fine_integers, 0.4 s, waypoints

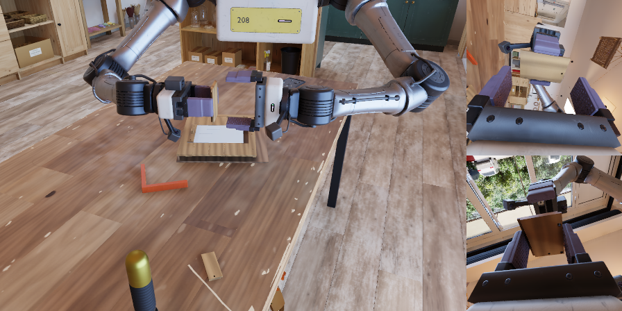R 514 -91 338, 1 100 0, -100 1 1, 54. L 509 -43 340, -1 -100 0, 0 0 100, 94. Base. Camera 1253 56 650, -85 -11 -51, -13 99 0
51370,-9078,33787,-11955,12160,12093,5429,50923,-4268,34034,15696,-17,-70,9400,0,0,0

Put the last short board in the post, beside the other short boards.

51394,-9066,33772,-11960,12160,12084,4961,51324,-6901,33743,15700,-97,-127,9400,-8,4,0
